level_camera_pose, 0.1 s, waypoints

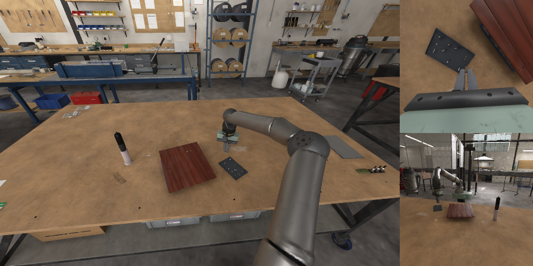R 151 594 635, 0 100 -1, -96 0 28, 6. Base. Camera 1455, 0 60 80, 100 0 0
R538648409500600499404500528006 B500500500

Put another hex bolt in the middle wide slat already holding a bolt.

R524647411511597524408500540000
